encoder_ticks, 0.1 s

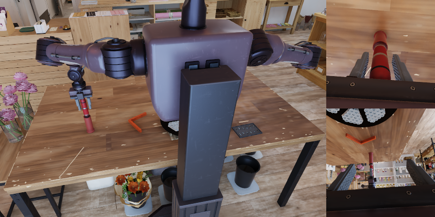R joints 31 73 -48 111 -55 24 32, 396 -172 1041, 0 76 -65, -100 -1 0, 100. L joints 85 56 -115 67 -61 8 -76, 509 451 933, -1 0 -100, 0 -100 0, 46. Torso joints 874. Base. Camera -589 216 1644, 80 -15 -58, -19 -98 -1
2402,2880,1500,3315,1420,2322,2408,100,3014,2685,737,2814,1348,2144,1184,46,874,0,0,2048

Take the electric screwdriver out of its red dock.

2402,2881,1500,3316,1421,2323,2408,100,3008,2684,738,2813,1356,2142,1185,46,874,0,0,2048
